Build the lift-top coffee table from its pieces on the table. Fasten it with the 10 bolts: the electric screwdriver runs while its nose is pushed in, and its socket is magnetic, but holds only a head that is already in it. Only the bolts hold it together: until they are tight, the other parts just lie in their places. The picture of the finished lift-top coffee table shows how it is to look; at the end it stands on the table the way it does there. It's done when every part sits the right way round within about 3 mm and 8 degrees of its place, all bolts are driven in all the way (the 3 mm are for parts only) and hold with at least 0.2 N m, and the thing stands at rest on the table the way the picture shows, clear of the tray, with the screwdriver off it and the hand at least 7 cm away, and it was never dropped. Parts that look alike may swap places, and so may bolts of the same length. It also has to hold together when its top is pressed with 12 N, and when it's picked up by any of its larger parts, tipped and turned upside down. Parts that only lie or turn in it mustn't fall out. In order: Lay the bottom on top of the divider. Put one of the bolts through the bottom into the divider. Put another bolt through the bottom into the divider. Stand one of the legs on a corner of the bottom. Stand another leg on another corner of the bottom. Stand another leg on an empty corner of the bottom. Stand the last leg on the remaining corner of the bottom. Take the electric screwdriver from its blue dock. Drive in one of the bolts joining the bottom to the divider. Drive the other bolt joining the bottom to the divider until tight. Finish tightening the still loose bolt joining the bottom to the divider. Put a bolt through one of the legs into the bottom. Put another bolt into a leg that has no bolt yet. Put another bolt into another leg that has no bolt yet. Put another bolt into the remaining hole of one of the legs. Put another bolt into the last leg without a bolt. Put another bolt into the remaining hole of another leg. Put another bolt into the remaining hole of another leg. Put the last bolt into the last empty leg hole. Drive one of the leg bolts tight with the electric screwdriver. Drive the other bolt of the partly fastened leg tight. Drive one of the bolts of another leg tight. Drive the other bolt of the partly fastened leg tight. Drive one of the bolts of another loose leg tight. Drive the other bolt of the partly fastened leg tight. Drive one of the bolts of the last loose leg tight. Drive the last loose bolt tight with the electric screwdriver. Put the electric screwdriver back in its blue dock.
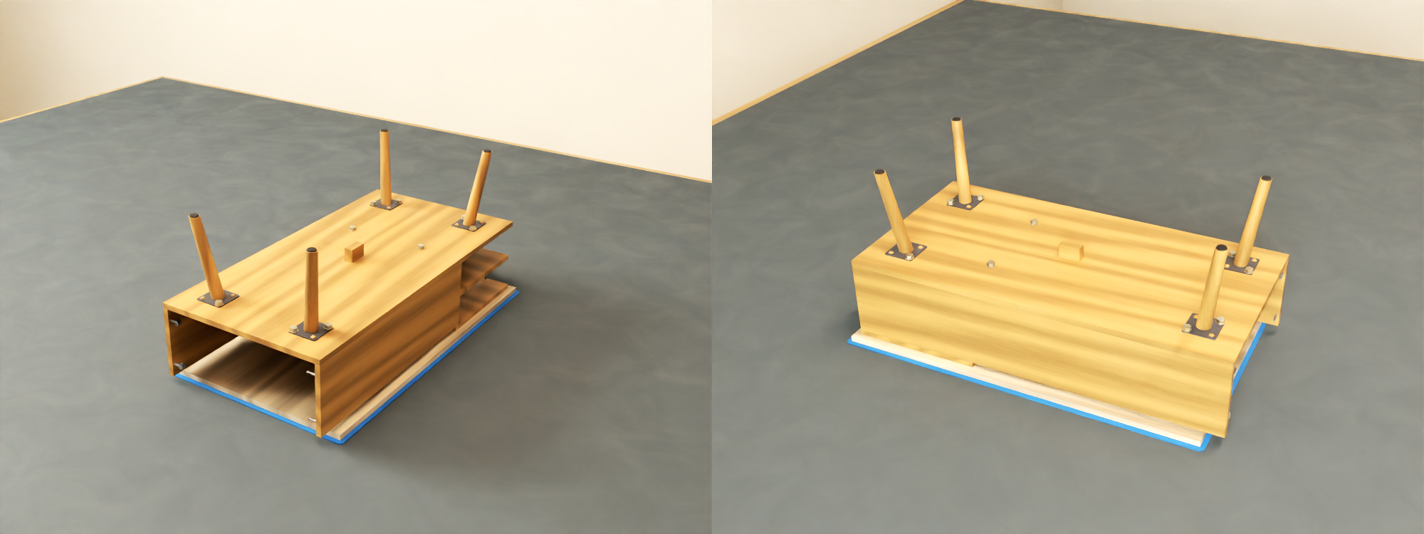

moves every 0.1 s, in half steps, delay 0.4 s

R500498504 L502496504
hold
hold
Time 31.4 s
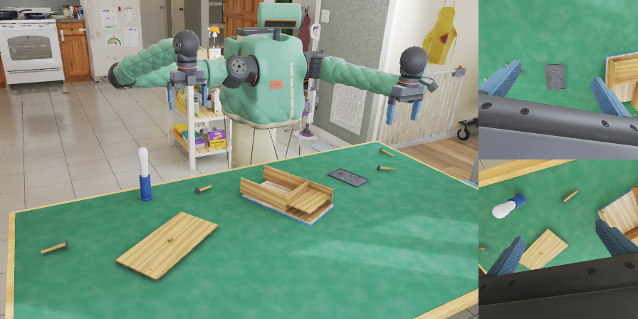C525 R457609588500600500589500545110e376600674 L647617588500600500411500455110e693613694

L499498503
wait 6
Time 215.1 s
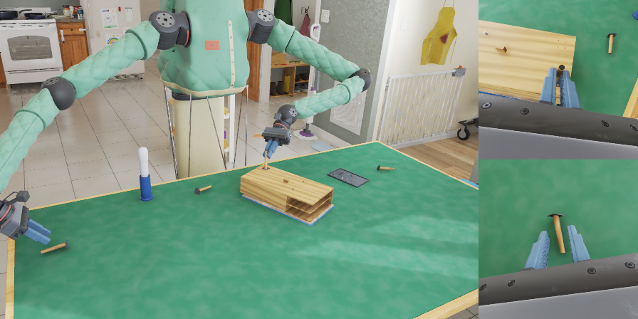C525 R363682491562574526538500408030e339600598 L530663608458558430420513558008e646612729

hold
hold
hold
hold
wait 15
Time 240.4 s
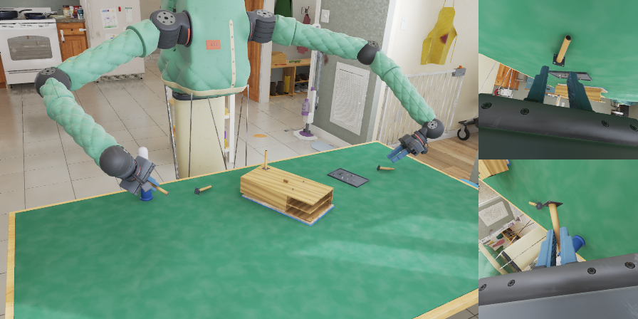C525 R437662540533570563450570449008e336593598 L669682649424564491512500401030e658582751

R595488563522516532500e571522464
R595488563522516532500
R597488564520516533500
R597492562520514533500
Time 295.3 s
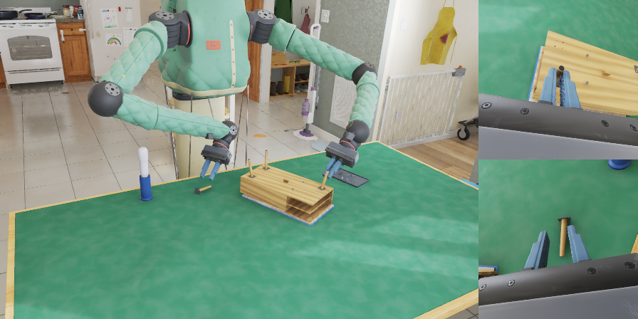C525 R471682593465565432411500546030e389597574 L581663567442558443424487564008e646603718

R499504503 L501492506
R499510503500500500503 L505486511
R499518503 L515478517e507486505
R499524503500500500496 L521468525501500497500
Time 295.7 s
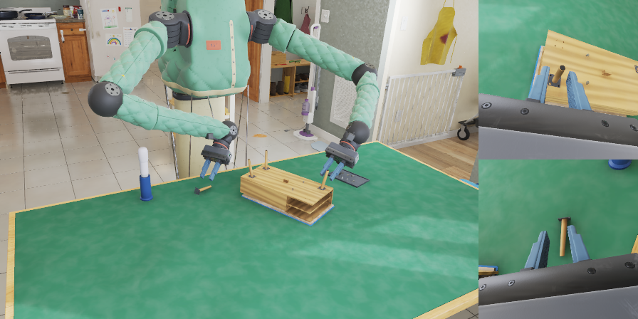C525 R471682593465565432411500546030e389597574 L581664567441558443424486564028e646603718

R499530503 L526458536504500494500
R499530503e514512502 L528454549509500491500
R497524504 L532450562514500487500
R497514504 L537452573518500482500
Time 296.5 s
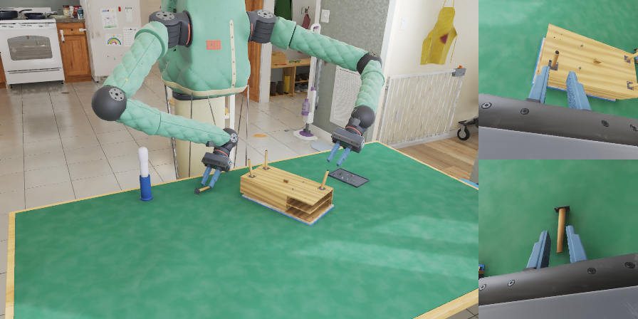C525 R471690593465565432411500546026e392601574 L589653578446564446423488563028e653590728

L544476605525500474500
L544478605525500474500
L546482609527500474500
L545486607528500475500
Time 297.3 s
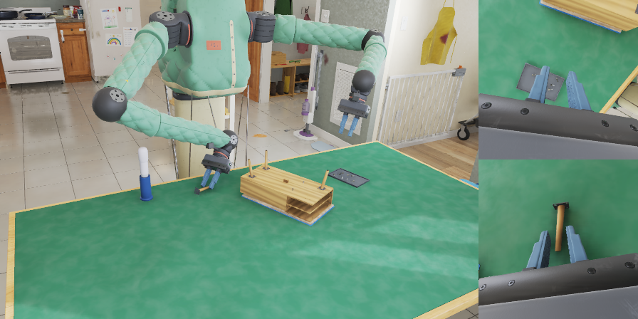C525 R471692593465565432411500546026e392602575 L608641620474593473420495559028e660568754

L527500565519500484500
L519496544514500487500
L508500525
L502500513
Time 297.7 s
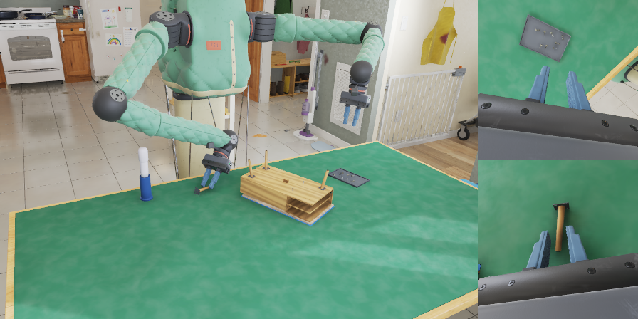C525 R471691593465565432411500546026e392602575 L617639641491599490419499559028e660562766

L499498507502500499500
hold
hold
R498498501500500500474
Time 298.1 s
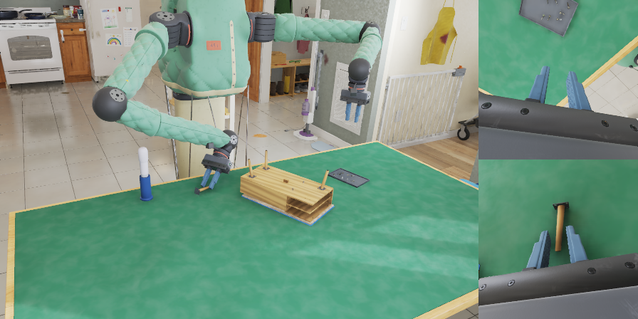C525 R471692593465565432411500546026e392602575 L621639651500600499419500559028e659562771

hold
hold
hold
hold
hold
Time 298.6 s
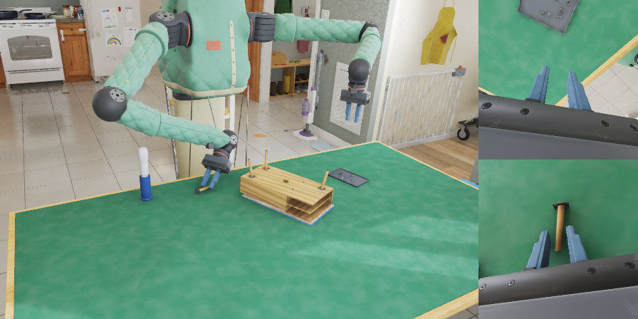C525 R471692593465565432411500546025e392602575 L622639652500600500419500558028e659562771

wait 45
R498496501
R498488501
R500474500501500497500
R507456497506502495500
R517438490514502491500e480460492
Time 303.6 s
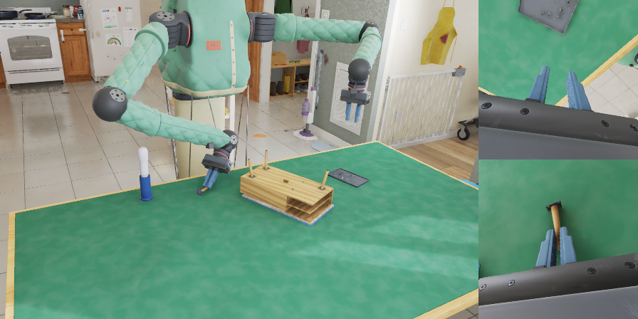C525 R471692593465565432411500546008e392602575 L622639652500600500419500559028e659562771

R531428481524502484500
R547424473533504477500
R561430466540504472500e464450495
R576434459545504469500
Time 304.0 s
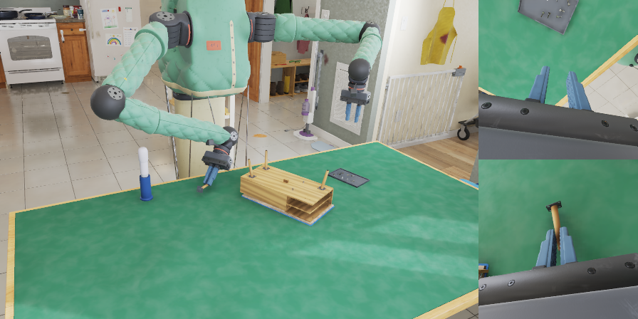C525 R472685593466568435411500546008e389597574 L622639652500600500419500559028e659562771

R584444458549506468500
R589450455551506467500
R596456451552506466500e509492496
R603460451552508466500
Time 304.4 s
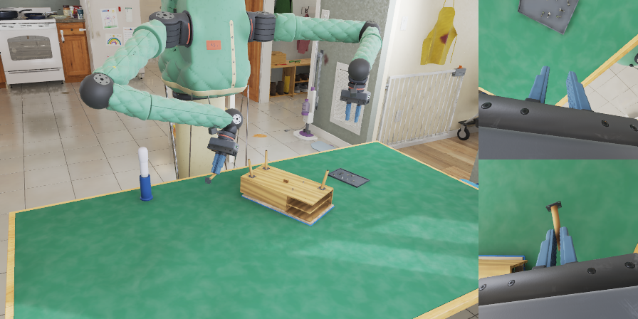C525 R482672588476584451413503548008e382589573 L622639652500600500419500559028e659561771

R608464448552508466500
R606470447553506468500 L498498501
R608470444553506468500
R608474444554508470500
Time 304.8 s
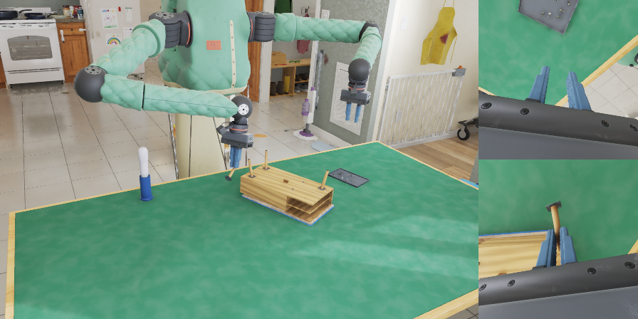C525 R501662578495599486415503553008e380584572 L622639652500600500419500558028e659561771

R604482448553506472500
R603488451551506473500
R602496449548506475500
R598506451542506477500
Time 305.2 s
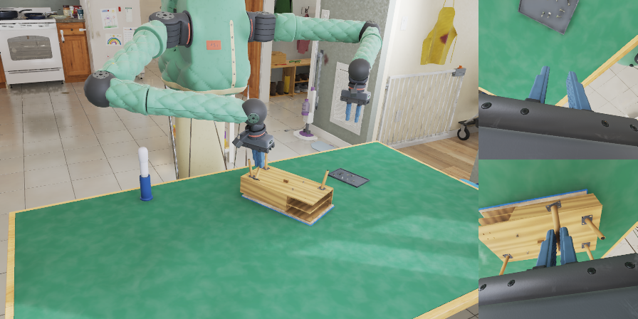C525 R527654566520594528419499559008e393592571 L622639652500600500419500559028e659561771

R584518458533504482500
R563530465525502488500
R545538474514502493500
R528538484507502497500
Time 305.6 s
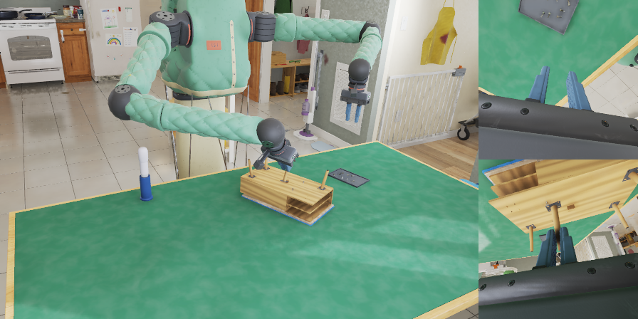C525 R547652556535575556421492560008e409600572 L622639652500600500419500558028e659561772

R512530492
R504518498
R500506500
hold
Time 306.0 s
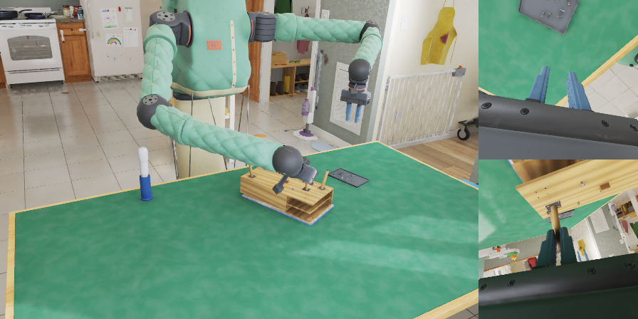C525 R562657547543559568421488560008e429608575 L622639652500600500419500559028e659561772

hold
hold
hold
hold
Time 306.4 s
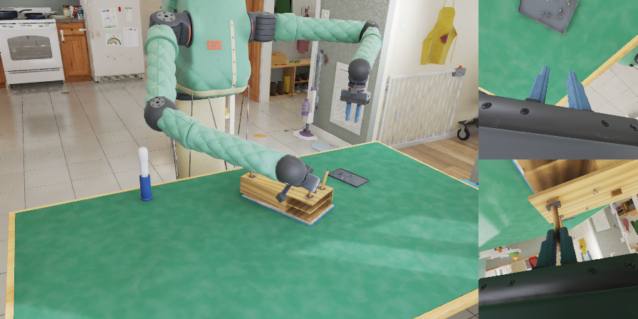C525 R564661546544558569421488560008e433610576 L622639652500600500419500559028e659561772

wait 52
R496498502
R496502500502500499500
R496504500
R496504502503500501500
R497502504
R497502504
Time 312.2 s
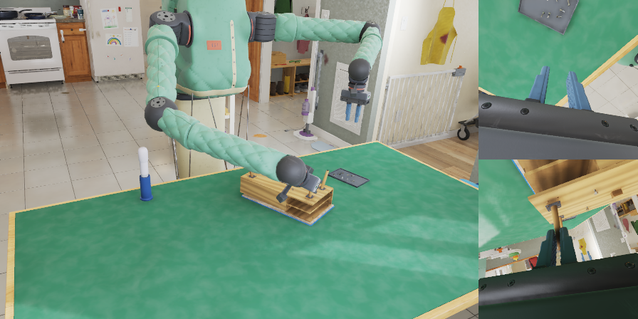C525 R564662546543558569421488560008e434610576 L622639652500600500419500559028e659561772

hold
hold
hold
hold
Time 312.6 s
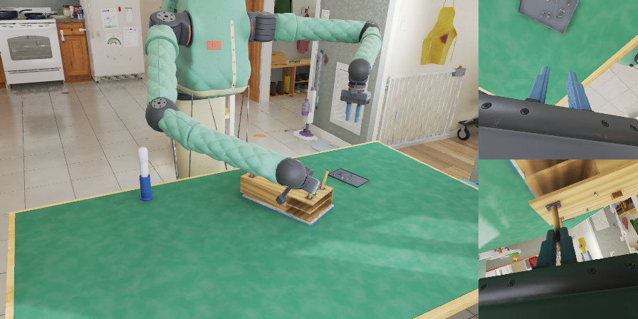C525 R564663546543557570421487560008e434611577 L622639652500600500419500559028e659561772

hold
hold
hold
hold
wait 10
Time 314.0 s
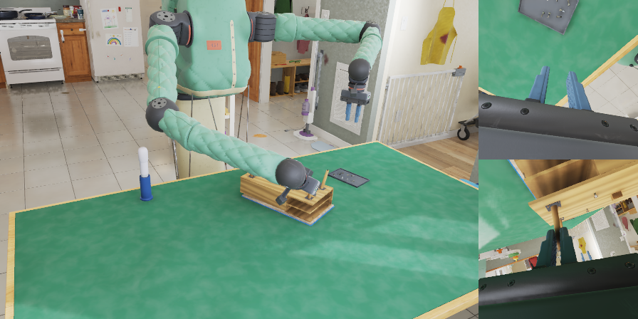C525 R564663546543557570421487560008e435611577 L622639652500600500419500559028e659561772

hold
hold
hold
hold
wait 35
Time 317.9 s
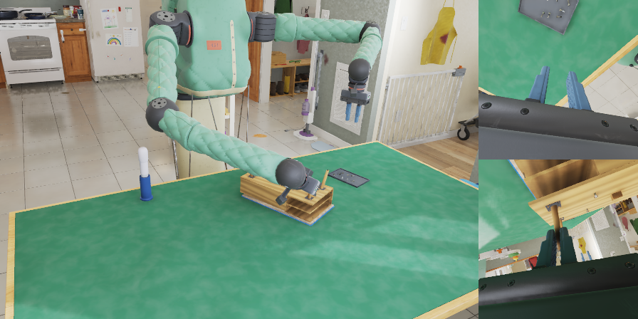C525 R564663546543557570421487560008e435611577 L622639652500600500419500559028e659561772

hold
hold
hold
hold
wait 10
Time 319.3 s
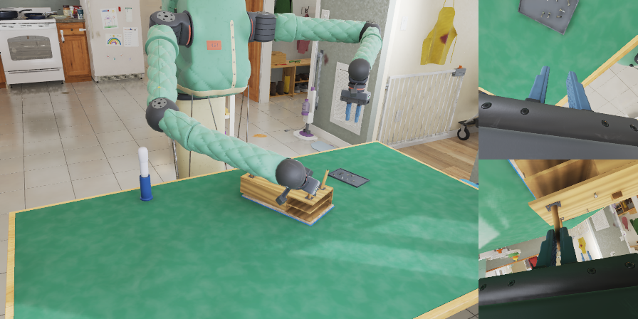C525 R564663546543557570421487560008e435611577 L622639652500600500419500559028e659561772

hold
hold
hold
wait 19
R496498502500500500520
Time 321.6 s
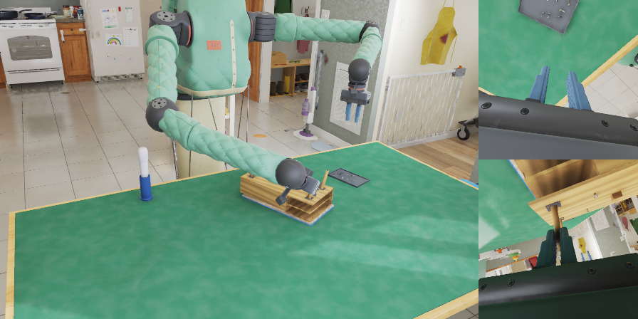C525 R564663546543557570421487560008e435611577 L622639652500600500419500559028e659561772

hold
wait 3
R496494497
R492490493
R487480486
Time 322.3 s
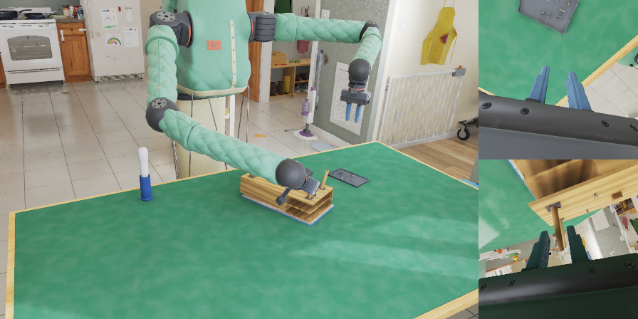C525 R564663546543557570421487560028e434611577 L622639652500600500419500559028e659561772

R481472478499500498505
R472464478496498497500
R464464484493496499500
R450464493486494498500
R436464504480490496504
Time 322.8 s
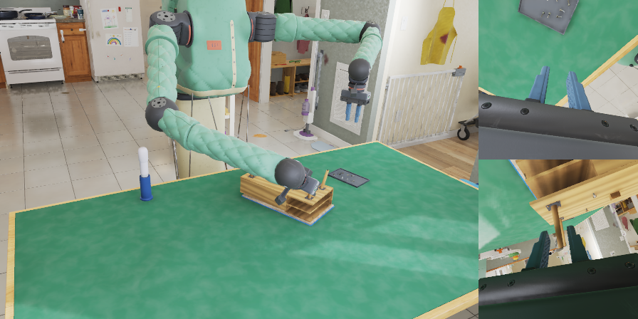C525 R563662544543557570421486560028e434610576 L622639652500600500419500559028e659561772

R417466513475484494500
R406466521473482495504
R394468524471480496500
R387470523471480496503
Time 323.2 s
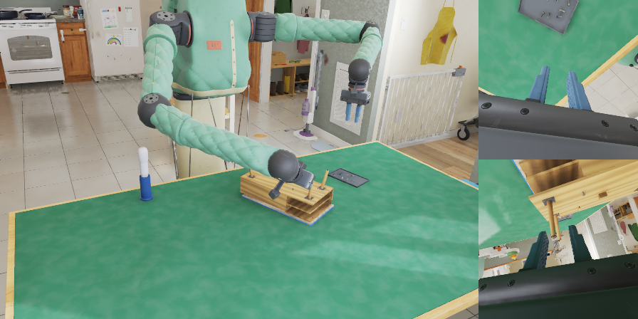C525 R556655541542561568419491558033e427606574 L622639652500600500419500559028e659561772

R385474524473480495500
R383478525474480497504
R382482528475478499500
R381482529475476499504
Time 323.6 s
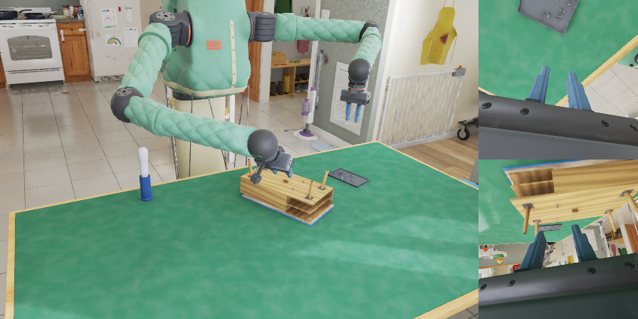C525 R537649544537572559413505549041e404600572 L622639652500600500419500559028e659561772

R379484529478476500500
R372486530476476501504
R372488533477476502500
R376488533477476502504
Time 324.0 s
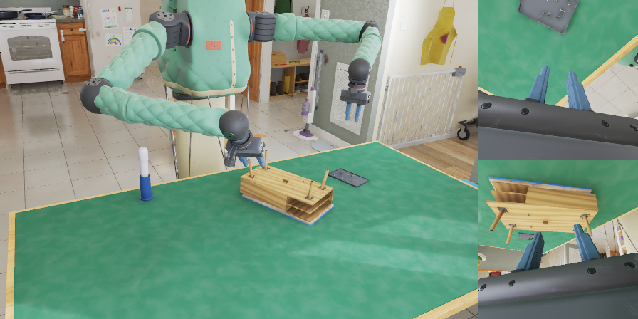C525 R512644549531582549407515533048e379594575 L622639652500600500419500559028e659561772

R379488534477476502500
R381488535478476504504
R386488535480476505500e420460550
R386488535480474505503
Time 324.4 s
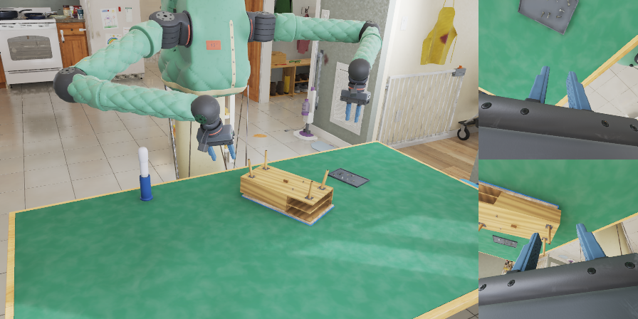C525 R484641556522590536403520511060e351585585 L622639652500600500419500559028e659561772

R385488533478474506500
R386490530479474508504
R388490530480474510500
R395492531482474509503
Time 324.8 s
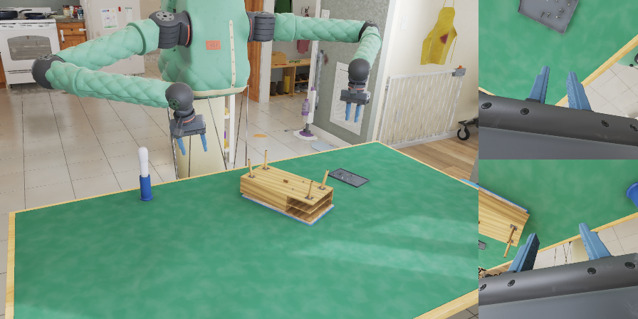C525 R462640562516595525402518493064e335579594 L622639652500600500419500559028e659561772

R405496528482476509500
R418500524485478510500
R438502519490484507500
R458504514493490503500
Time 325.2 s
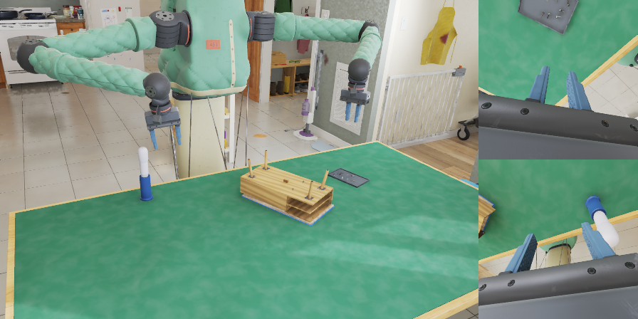C525 R438638569508599512405511472071e317569610 L621639652500600500419500559028e659561771

R473504509
R488502508498498501504
R495500504
hold
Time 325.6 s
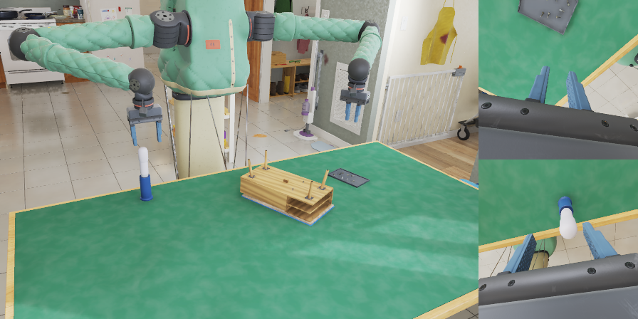C525 R420638573501600502410502457074e306562623 L621639652500600500419500558028e659561771

hold
R499496503500500500497
hold
hold
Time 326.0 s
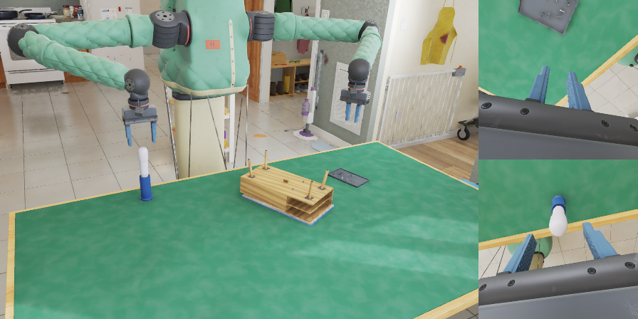C525 R416639574500600500411500455078e303560626 L621639652500600500419500559028e659561771

R501498502
hold
hold
hold
